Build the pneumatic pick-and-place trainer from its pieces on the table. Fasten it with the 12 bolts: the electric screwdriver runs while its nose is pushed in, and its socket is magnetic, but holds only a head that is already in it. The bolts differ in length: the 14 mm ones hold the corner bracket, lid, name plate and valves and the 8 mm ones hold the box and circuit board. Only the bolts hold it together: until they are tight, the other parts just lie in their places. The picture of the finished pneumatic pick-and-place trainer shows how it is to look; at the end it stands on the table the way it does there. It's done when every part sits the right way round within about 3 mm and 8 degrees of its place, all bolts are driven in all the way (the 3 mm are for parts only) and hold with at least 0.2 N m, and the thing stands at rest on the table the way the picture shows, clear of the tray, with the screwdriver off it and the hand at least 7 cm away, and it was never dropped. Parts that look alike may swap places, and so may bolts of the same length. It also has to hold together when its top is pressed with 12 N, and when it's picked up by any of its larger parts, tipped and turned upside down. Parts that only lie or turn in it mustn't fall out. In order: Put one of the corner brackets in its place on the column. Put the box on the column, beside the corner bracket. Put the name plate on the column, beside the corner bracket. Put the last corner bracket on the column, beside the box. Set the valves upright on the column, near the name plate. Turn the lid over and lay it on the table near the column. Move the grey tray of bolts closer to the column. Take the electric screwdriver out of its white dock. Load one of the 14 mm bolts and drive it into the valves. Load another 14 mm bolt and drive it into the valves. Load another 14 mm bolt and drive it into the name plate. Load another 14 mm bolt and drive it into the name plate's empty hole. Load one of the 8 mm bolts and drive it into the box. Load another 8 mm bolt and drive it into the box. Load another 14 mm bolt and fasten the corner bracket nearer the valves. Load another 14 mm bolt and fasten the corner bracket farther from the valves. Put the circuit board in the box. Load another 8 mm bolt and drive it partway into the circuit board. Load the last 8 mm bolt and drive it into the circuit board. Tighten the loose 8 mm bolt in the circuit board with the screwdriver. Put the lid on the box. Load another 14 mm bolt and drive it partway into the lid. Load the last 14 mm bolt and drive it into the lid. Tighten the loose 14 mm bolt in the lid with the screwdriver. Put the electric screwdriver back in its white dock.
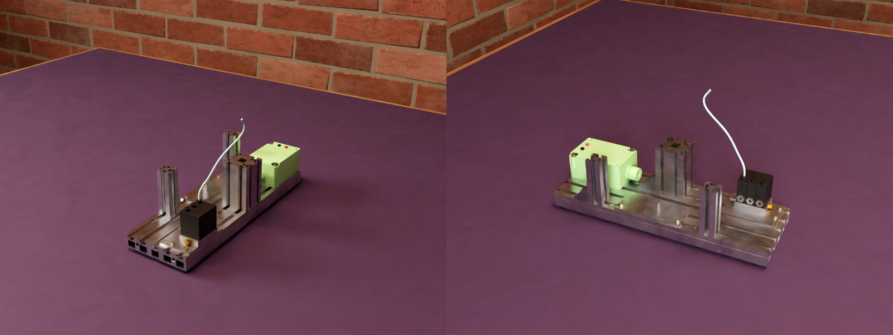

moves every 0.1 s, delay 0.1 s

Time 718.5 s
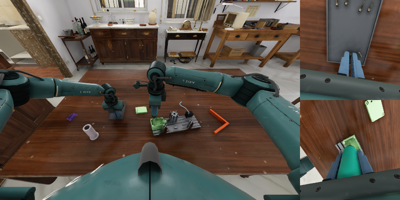C546 R506599327500600500508501600036e578549306 L446636346500600500600500492007e404541299 E500545

hold
L500500501
R500506500
R500505500 L500498501
R500503499 L500496500
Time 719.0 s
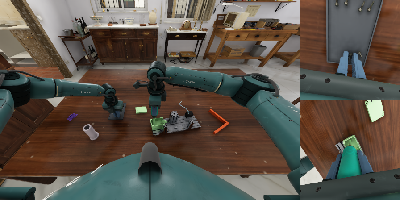C546 R506599327500600500508501600036e578549306 L446636346500600500600500492011e404541299 E500545

R500500499 L500492500
R500496500 L500490499500500500503
R500490500 L499488497
R500484500 L499489496500500500497
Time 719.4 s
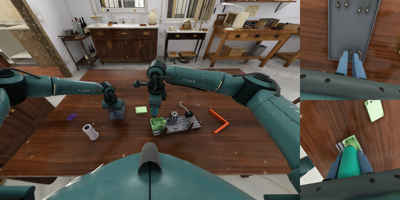C546 R506598327499600499508501600036e579548306 L446632345500600500600500492014e403538297 E500545

R500476499 L500491496
R500476499 L500495497
R500481500 L500498499
R500487501
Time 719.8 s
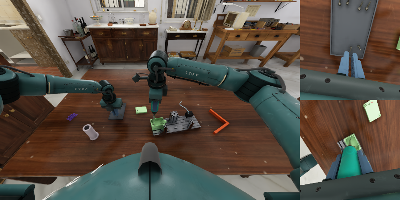C546 R506589326499600500508500600036e579544306 L446630344501600501600499492008e401537297 E500545

R500493500
R500497500
L500500500
hold
hold
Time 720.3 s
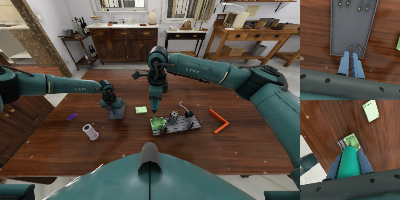C546 R506587327499600500508501600036e578543306 L446630344501600500600500492008e401537297 E500545

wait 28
L500502500
L500504499
L500507499
L500511499
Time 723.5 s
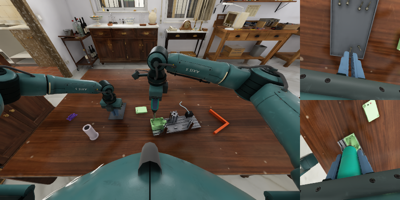C546 R506587327499600500508501600036e578543306 L446631344501600500600500492008e402537297 E500545

L500512500
L500511499
L500508500
L500506500
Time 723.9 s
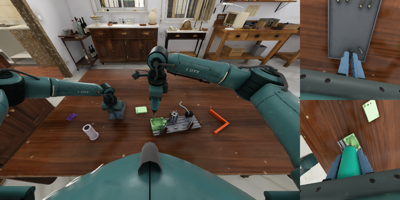C546 R506587327499600500508501600036e578543306 L446635343501600500600499492008e403540298 E500545

L500504500
L500502500500500500492
hold
hold
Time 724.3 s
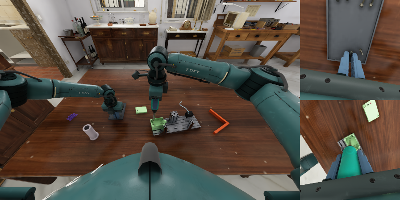C546 R506587327499600500508501600036e578543306 L446637344501600500600499492003e403541298 E500545

hold
hold
R501498503500503500500 L500499500
R502496508500506500500 L500496500
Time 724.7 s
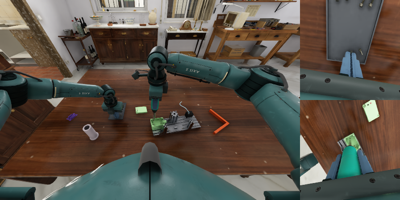C546 R506587327499600500509501600036e578543306 L446637344501600500600499492002e403541298 E500545

R505492517500511500500 L501490500
R507489526500517500500 L502485501501501499500
R510486536500524500500 L509483503504504496500
R511485541500528500500 L518484506508507493500e494490496
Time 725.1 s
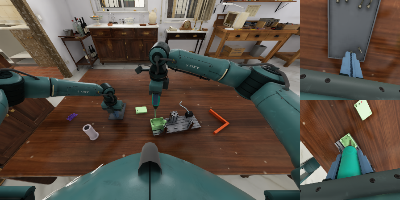C546 R509584335499600499528501596036e577541307 L446632344501600502600499491002e401538297 E500545

R512484544500530500500 L530488510514512489500
R512483544501529500500 L540492514519516484500
R512487540501527500500 L548495516522520481500
R510492534501523500500 L551494517524521480500
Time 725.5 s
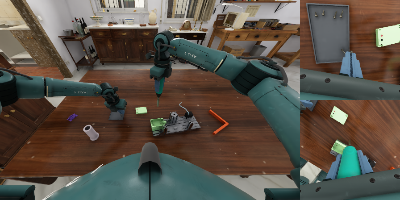C546 R514579353499600499565502576036e572537308 L460629349522595521594485471002e399540295 E500545

R507499525501516499500 L554494517525522479500e500519499
R504505516500510499500 L554494517525522478500
R501506507500505500500 L545494513521518481500
R501503503 L533494509516513486500
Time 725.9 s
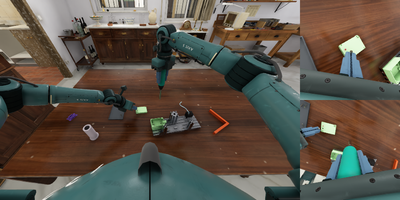C546 R517579362499600499580501560036e568536309 L482626355556573538574476437002e401547295 E500545

R501502500 L525496507513510490500
R500502499 L522497506511509491500
L522497506511510491500
R500500500 L524496506513511490500
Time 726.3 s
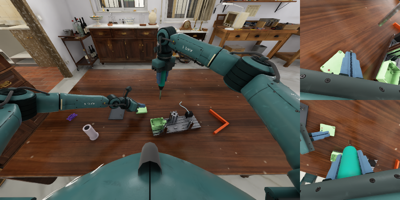C546 R517580363499600500580501560036e568537309 L492624358572557540560478423002e402562292 E500545

R500499500 L528495506514512489500
L529495506515512488500
L530494507516513487500
L533494508518514486500
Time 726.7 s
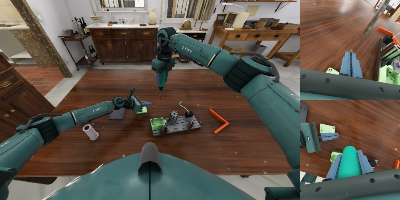C546 R517580363499600500580501560036e568537309 L504622361586537535543486411002e413586285 E500545

L531494507516513487500
L522495504512509491500
L512496502508505495500
hold
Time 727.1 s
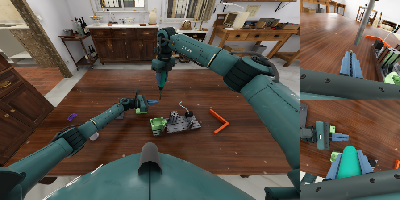C546 R517580363499600500580501560036e568537309 L515620364595516526526499403002e429593285 E500545

L501499500
hold
hold
hold
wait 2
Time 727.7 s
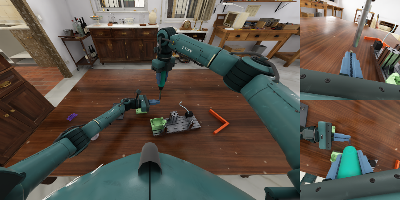C546 R517580363499600500580501560036e568537309 L516620364596515525526500403002e430593285 E500545

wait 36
R500500500
R499501501
R499503501
R498503502
R499503502 L500499500
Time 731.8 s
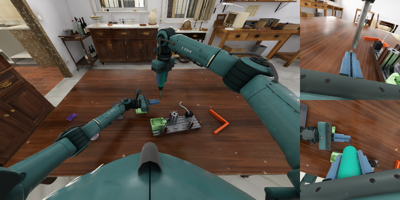C546 R516582363499600500580501560036e567537309 L516620364596515525526500403002e430593285 E500545

R499503501
R499502500
L500500500
R500499500
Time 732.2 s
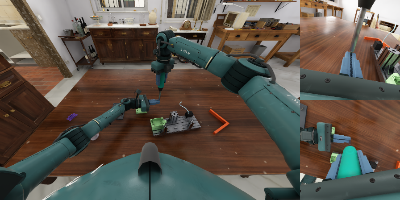C546 R516583364499600500580501560036e567538309 L516620364596515525525500403002e430593285 E500545

hold
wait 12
R499499500
R499500500
hold
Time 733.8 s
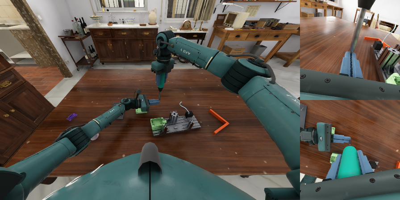C546 R516583364499600500580501560036e567538309 L516620364596515525525500403002e430593285 E500545

R500500500
R500500500500497500500
R500500500500494500500
R500500500500491500500
